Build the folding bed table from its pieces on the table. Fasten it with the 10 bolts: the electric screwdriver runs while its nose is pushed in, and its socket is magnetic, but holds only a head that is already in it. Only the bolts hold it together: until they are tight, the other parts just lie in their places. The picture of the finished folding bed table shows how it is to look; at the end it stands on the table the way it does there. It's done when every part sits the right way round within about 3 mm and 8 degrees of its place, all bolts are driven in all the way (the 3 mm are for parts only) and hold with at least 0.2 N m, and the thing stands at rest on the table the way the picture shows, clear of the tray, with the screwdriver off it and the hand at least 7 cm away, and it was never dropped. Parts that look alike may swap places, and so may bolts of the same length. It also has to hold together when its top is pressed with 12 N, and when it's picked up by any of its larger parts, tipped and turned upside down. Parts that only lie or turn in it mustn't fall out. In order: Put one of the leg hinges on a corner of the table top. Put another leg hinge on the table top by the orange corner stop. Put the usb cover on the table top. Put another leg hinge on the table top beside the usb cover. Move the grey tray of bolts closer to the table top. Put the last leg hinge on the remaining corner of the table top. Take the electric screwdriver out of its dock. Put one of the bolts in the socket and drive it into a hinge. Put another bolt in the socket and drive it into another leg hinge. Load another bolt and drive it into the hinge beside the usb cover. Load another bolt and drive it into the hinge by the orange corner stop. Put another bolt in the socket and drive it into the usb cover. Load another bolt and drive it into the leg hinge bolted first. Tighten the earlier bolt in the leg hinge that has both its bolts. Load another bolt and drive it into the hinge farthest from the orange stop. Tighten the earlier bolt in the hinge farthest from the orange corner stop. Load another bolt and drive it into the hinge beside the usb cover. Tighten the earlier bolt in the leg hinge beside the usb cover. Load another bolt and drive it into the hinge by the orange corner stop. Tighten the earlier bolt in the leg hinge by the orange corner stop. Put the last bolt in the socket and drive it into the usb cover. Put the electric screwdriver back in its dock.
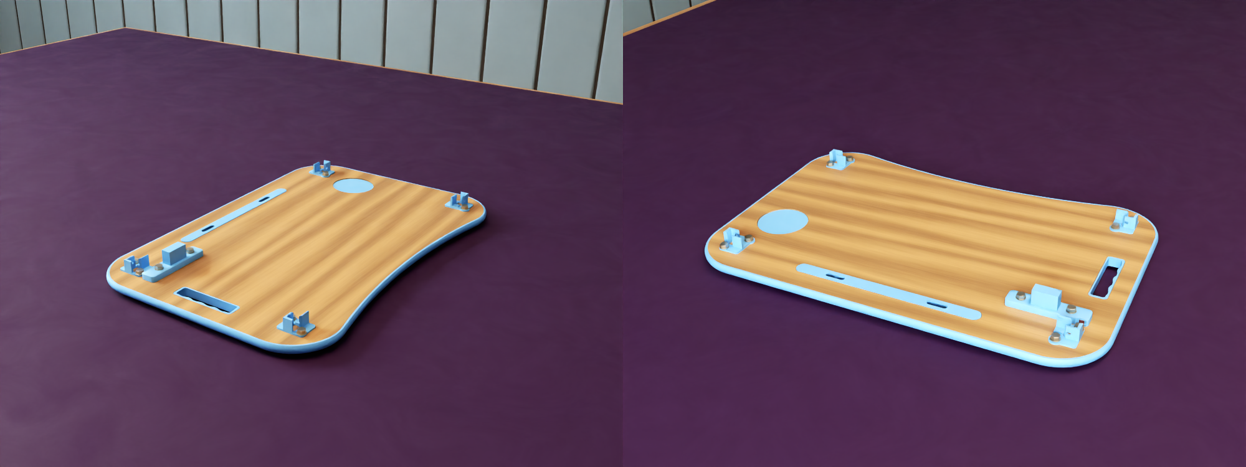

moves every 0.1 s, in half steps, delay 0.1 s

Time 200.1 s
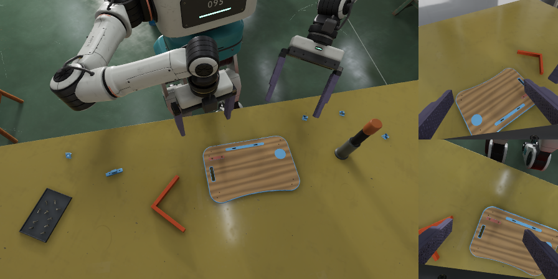C564 R502665342500600500592500540128e429621340 L561651347469559425406491531128e628613454

L507452460433536465500
L523462463432532454500e506522524
L534480468440526446500
L540498474446522441500
L539514480451520437500
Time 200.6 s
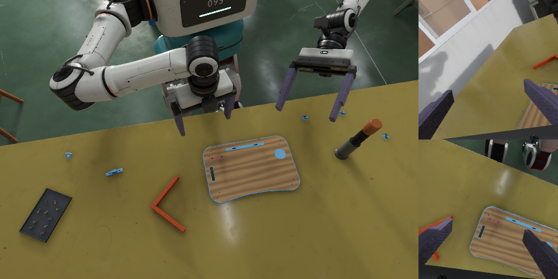C564 R501665343500600500592500540128e429621340 L565641337460525412428551547128e630618460

L528520489455522436500
L501514502457530438500
L466502518458540443500
L428490536459550451500e498500491
L397484557466560457500e498498485
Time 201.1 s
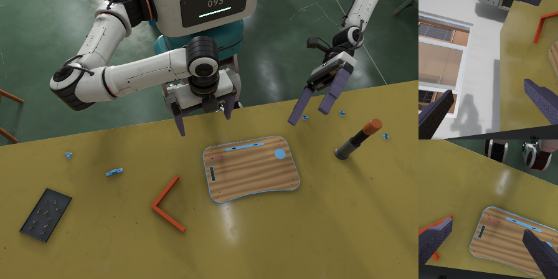C564 R501665342500600500592500540128e429621340 L564644338445514418484595527128e630622461

L383492580474566460500
L388506598479570457500e496478476
L411530606486568455500e496482476
L442552606493564450500e496478478
L472568600498558446500e494476478
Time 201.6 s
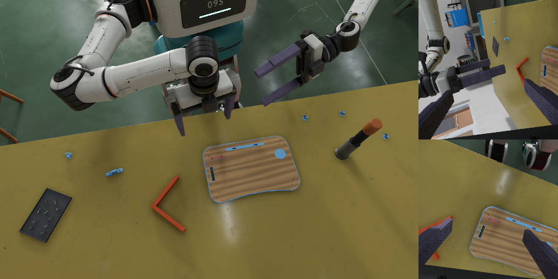C564 R501665342500600500592500540128e430621340 L537647363414531460534594500128e629618457

L501576587501550442500e492478477
L527576574504542441500
L550570559506536441500e493476481
L568562548505530443500
L578554534505522443500e492482483
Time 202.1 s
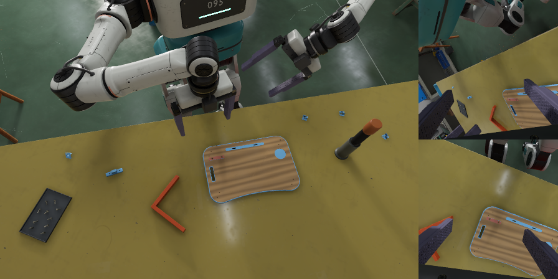C564 R501665342500600500592500540128e430622340 L543667383434575494574564479128e627612452

L583540521503516445500
L584528513502512449500e494482486
L581518508502508455500
L574508502501506459500
L567502498500504463500e492488490
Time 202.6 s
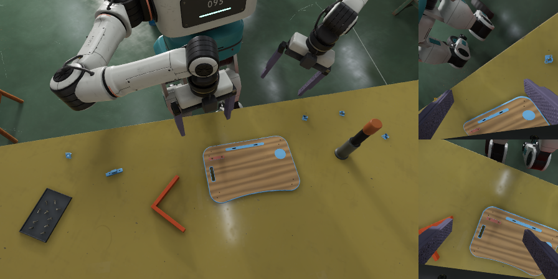C564 R501665342500600500592500540128e429621340 L565676388475597502592525470128e626607449

L557498497500502469500
L544496498498500477500
L534494497499500481500
L523496500499500487500
L511498499500500494500
